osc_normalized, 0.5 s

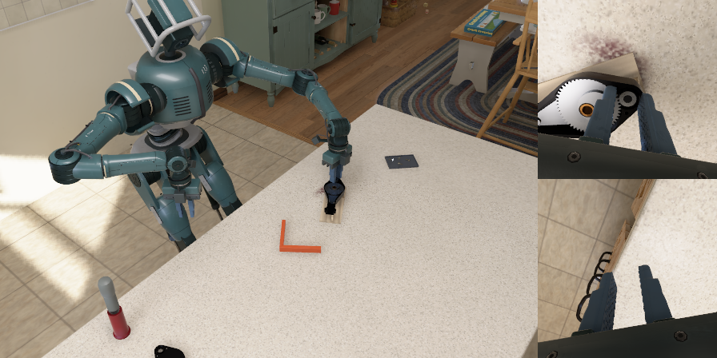R 349 -282 132, 0 1 -100, 79 61 0, 24. L 563 232 61, -1 -1 -100, 7 100 -1, 24. Base. Camera 1374 -1027 1199, -53 59 -61, 76 65 -4

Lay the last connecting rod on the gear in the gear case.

[0.000, 0.000, 0.000, 0.000, 0.000, 0.000, 0.56, -0.009, 0.013, 0.108, 0.000, 0.001, 0.027, 0.47, 0.000, 0.000, 0.000]
